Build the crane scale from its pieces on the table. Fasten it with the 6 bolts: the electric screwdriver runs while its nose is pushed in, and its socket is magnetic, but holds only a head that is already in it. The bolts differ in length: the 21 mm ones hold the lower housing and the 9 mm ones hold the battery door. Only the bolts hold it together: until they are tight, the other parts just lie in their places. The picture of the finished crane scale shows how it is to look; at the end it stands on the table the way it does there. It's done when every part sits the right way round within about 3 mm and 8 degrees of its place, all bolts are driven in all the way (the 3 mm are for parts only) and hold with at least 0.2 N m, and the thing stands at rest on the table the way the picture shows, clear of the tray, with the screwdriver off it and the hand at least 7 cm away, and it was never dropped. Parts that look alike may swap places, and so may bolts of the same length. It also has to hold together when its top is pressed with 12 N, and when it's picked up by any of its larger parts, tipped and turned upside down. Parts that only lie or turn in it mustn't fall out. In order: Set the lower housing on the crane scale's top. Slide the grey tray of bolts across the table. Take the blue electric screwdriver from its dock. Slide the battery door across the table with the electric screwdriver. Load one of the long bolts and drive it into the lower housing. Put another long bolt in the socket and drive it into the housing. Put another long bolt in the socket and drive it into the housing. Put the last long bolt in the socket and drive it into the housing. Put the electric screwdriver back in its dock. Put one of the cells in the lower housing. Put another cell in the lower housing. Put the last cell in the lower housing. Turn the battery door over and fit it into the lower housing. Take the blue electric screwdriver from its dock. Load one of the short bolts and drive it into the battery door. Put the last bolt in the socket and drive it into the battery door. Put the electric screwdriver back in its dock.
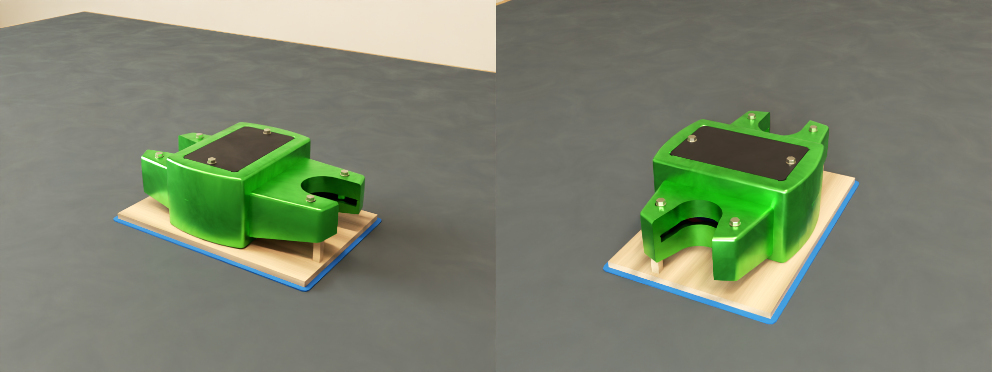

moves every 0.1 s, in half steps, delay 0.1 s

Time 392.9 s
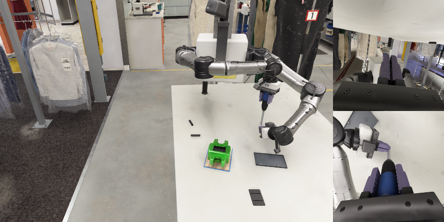C531 R622656531494600496428499570031e546615553 L623697530480541589403501477002e688651542

R500502500500466500500
R500500500500462500500
R500500500500462500500
R500500500500462500500
R502500500500462500500
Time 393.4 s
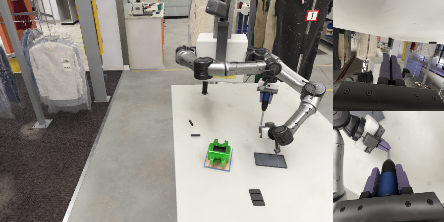C531 R622656530496600494410499544031e545616553 L623697530480541589403501477002e688651542

R502500500500462500500
R502500500500462500500
R500500500500462500500 L500498500500500500490
R500500500500462500500
R502500500500462500500
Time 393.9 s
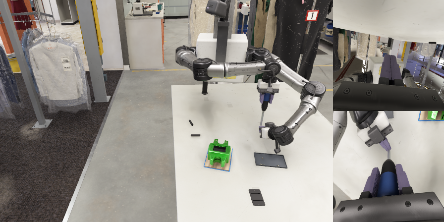C531 R622656530498600493401499510031e544617552 L623697530480541589403501477000e688651542

R502502500500462500500
R502500500500462500500 L500500498500500500504
R500500500500464500500 L500500498500500500490
R500500500500464500500
R500500498502462500500
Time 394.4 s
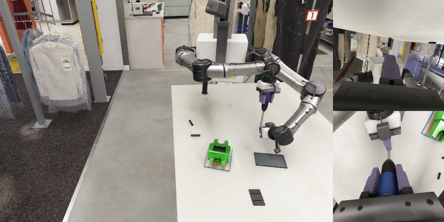C531 R622657530500600493403499476031e544618552 L623697530480541589403501477000e688651542

R500502498502462500500
R500500502500462500500 L500498500
R500500502500462500500 L500498500500500500504
R502500502500462502500 L500498500500500500490
R500500500500462500500
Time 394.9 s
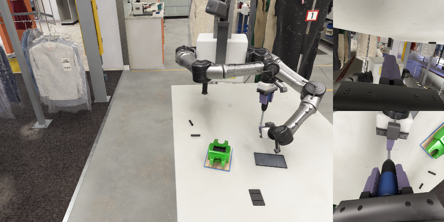C531 R623657530503600494417499444031e543620552 L623697530480541589403501477000e688651542

R500500500500462500500
R500500500500464500500
R502500500500482502500 L500500500502500500504
R502500500500508502500
R500500500500518500500 L502498500500500500490
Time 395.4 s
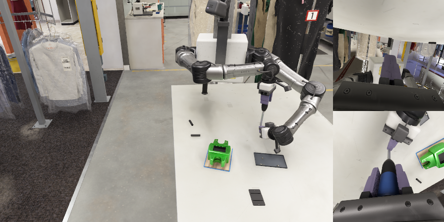C531 R623657530504600495434499425031e543621552 L623697530480541589403502477000e688651542

R500500500500512500500
hold
hold
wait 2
L500500498502500500504
hold
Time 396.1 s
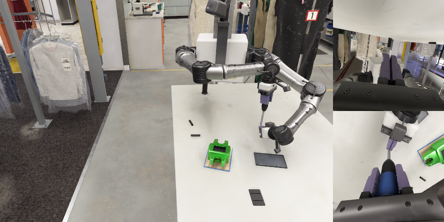C531 R623657530504600495428499430031e543621552 L623697530480541589403501477002e688651542

hold
L500498500
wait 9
L500500500500500500515
L500500500500500500511
hold
hold
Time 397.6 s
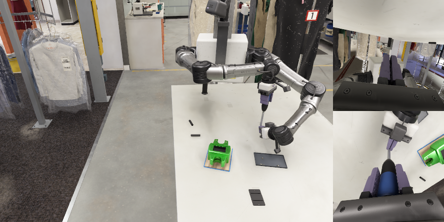C531 R623657530503600495428499430031e543621552 L623697530480541589403501477002e688651542

hold
R500498498
hold
hold
hold
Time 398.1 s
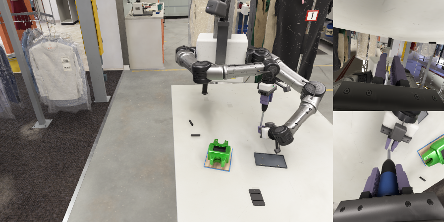C531 R623657530503600495428499430031e543621552 L623697530480541589403501477013e688651542

hold
hold
hold
hold
hold
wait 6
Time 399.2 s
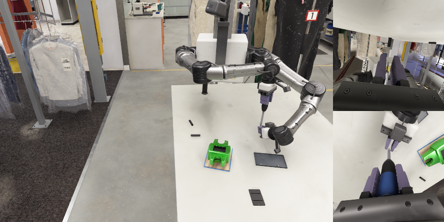C531 R623657530503600495428499430031e543621552 L623697530480541589403501477013e688651542

hold
hold
hold
hold
hold
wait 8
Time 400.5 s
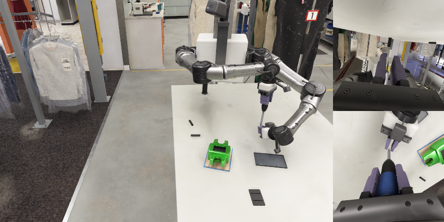C531 R623657530503600495428499430031e543621552 L623697530480541589403501477013e688651542

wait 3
R500498500 L500500498500500500495
R500484500 L504500482500502500500
R498466500 L508500458498504500500
R486458492 L505502440490518500504
R470466480 L497506438478538498500e430474457
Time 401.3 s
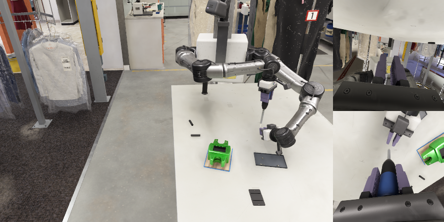C531 R623653530503600495428499430031e543619552 L624698524482542589402501479010e686651541

R444482465500498500500 L489508444470552498497e421448451
R424500453 L487508452466556500500e424432457
R417508449500498500500 L486510458466558504500e432430465
R419508449500498500500e432508495 L488510460466558508500e444444475
R417508449500498500500 L488510460468558510500
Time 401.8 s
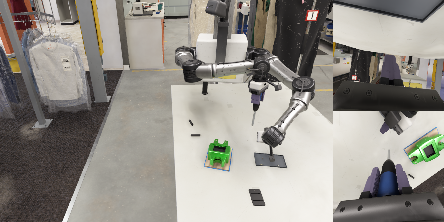C531 R606651519504600495429499429031e531618551 L622700511520564574403501526000e667639530

R417504447500498500500 L488508458468558514500
R415512447500498500500 L486514458470558518500
R417506447500498500500 L486508460474556520500e494478496
R415506447500498500500e448504505 L486510458476556522500
R415506447500498500500 L486508458478558526500e510486502
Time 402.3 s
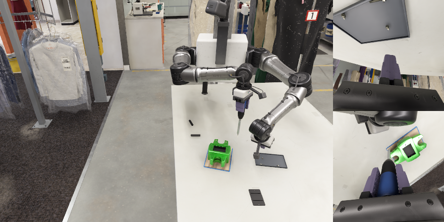C531 R584654505504600495431499428031e516621551 L618703500539584537430501571000e661632528

R415504449498498500500 L486508456480558530500
R415514449500498500500 L488516460484556530500e530514508
R417508451500496500500 L488510460488556530500
R415510447 L488510460490556532500
R425516451 L488510458494556534500
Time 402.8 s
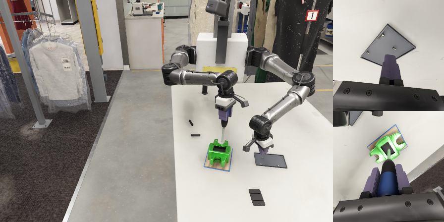C531 R561656492504600495433500426031e505622553 L615705489526596506475501597000e666632529

R440528459 L488512458496556534500
R468538474 L490522464500548528500
R490540486 L494534472500538522500
R502528496500498500500 L496540484502524514500
R502512500 L498538494
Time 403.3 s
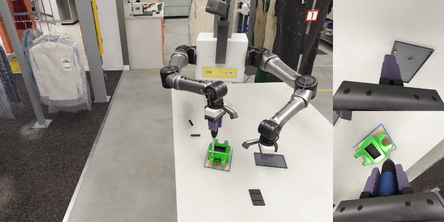C531 R551664484504600495433499426031e502626553 L612711480502600499517501599000e670638531

L498526498
R500498498
hold
hold
L500500500
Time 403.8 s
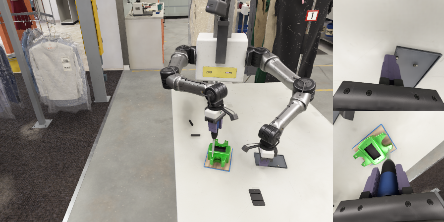C531 R551665484504600495433499425031e503627553 L612715480500600499519501598000e669641531

hold
hold
R500498500
hold
hold
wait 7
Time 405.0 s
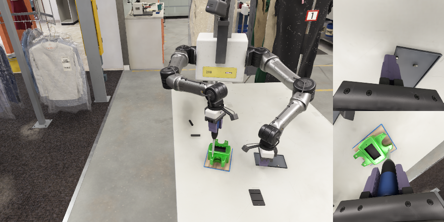C531 R551665484504600495433499425031e503627553 L612716480501600499519501598000e669641531

hold
R500502500
R498506502
R498508502
R500508500
R500508498
R500508498
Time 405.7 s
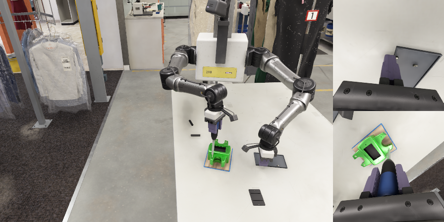C531 R551667485504600495433499425031e502628553 L612716480501600499519501598000e669641531

R500508500
R500508500
R500508500
R500508500
R500510500
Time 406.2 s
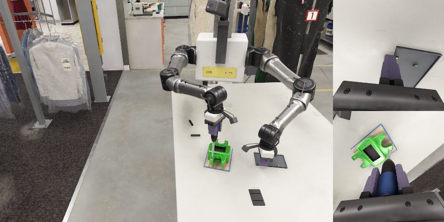C531 R551669485504600495433499425031e502630553 L612716480501600499519501598000e669641531

R500510498
hold
R500498500
hold
hold
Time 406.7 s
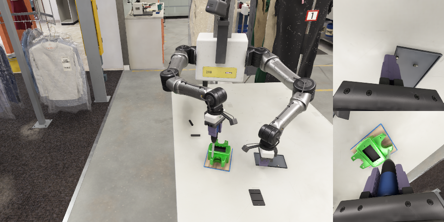C531 R551671484504600496433500425031e503630553 L612715480501600499519501598000e669641531

hold
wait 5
R500502500
R500506500
R500510500
R498510502
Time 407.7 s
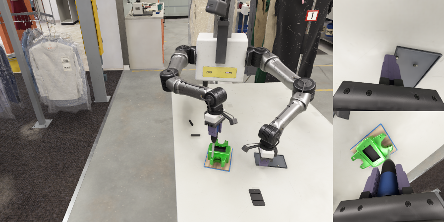C531 R551671484504600496433500425031e502631553 L612715480501600499519501598000e669641531

R498508504498500500500
R498508504
hold
hold
hold
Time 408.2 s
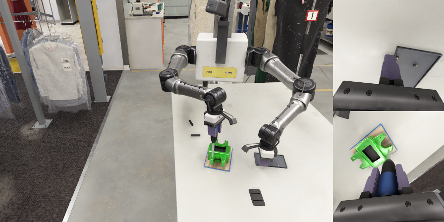C531 R551671485505600495434499425031e501631554 L612715480501600499519501598000e669641531

hold
hold
R500508502e506532500
hold
R500510502
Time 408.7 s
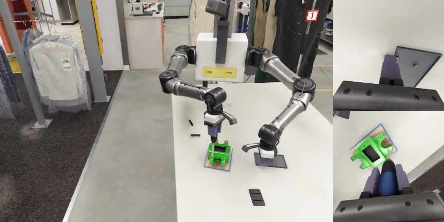C531 R551671485505600495434499425031e502633554 L612715480501600499519501598000e669641531

hold
hold
hold
hold
R498510502
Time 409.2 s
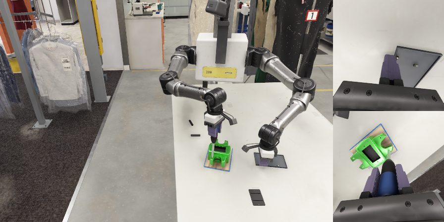C531 R551671485505600495434499425031e502635554 L612715480501600499519501598000e669641531

hold
hold
hold
hold
hold
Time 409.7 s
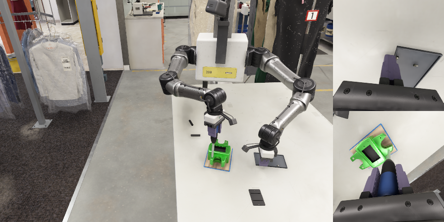C531 R551672485505600495434499425031e502635554 L612715480501600499519501598000e669641531

R500510502
hold
hold
hold
hold
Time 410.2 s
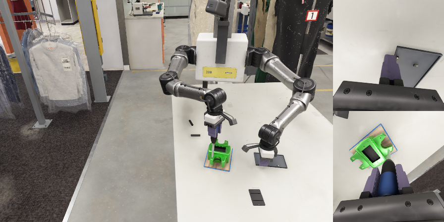C531 R551672485505600495434499425031e502635554 L612715480501600499519501598000e669641531

hold
R498510502
hold
hold
hold
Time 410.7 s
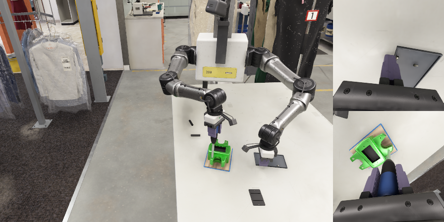C531 R551672485505600494434499425031e502635554 L612715480501600499519501598000e669641531

hold
hold
R500510502
hold
hold
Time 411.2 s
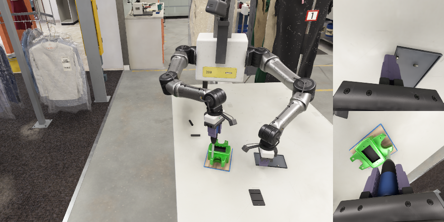C531 R551672485505600494434499425031e502635554 L612715480501600499519501598000e669641531

hold
hold
R498510502
hold
hold
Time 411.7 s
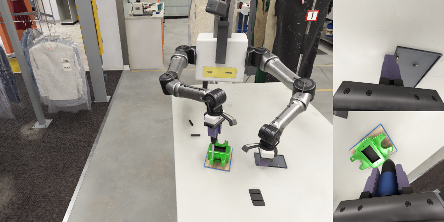C531 R551673485505600494434499425031e502635554 L612715480501600499519501598000e669641531

hold
hold
R500510502
hold
hold
